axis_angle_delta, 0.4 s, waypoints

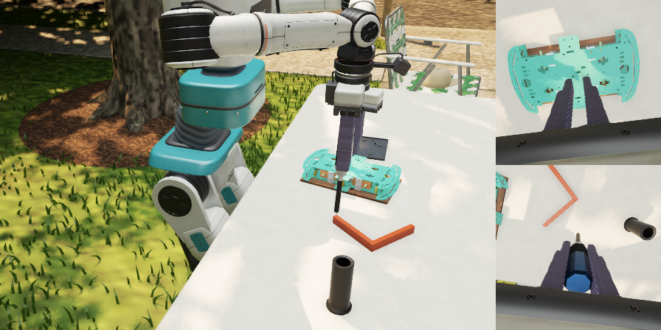R 400 -332 222, -1 0 -100, 0 -100 0, 28. L 395 -20 102, 0 0 -100, -97 26 0, 17. Base. Camera 451 -1186 658, -25 85 -47, 96 27 -1

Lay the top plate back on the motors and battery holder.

right position: 0.0 0.0 0.1; gripper: 1.8
left position: -0.1 0.1 2.0; rotation: 0.39 0.92 -0.03 0.2
base: 0.0 0.0 0.0
